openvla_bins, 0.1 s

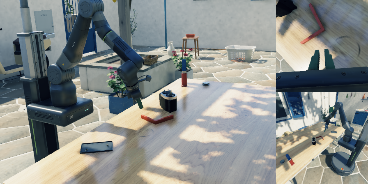R 13 69 1677, 30 75 59, 23 54 -81, 12. Base. Camera 1441, -5 -96 -29

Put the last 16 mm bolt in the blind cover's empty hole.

120 134 118 114 109 118 28 128 128 128
